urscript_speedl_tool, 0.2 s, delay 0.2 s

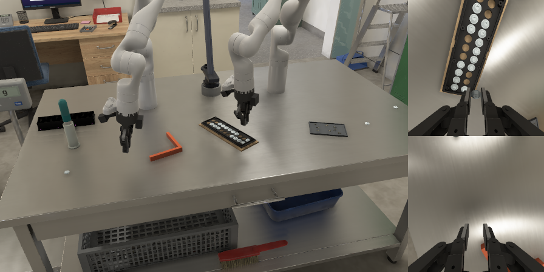R -293 688 1025, -16 99 1, 1 -1 100, 26. L 145 682 1183, 7 99 12, 53 -14 83, 18. Camera 778, -1 54 84, 100 2 0

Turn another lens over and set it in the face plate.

speedl(in_tool([0.205, -0.061, 0.093, -0.04, 0.67, 0.13]), a=5) # right
rq_move(177) # right
speedl(in_tool([0.025, -0.015, 0.086, 0.18, -0.01, 0.42]), a=5) # left
rq_move(215) # left
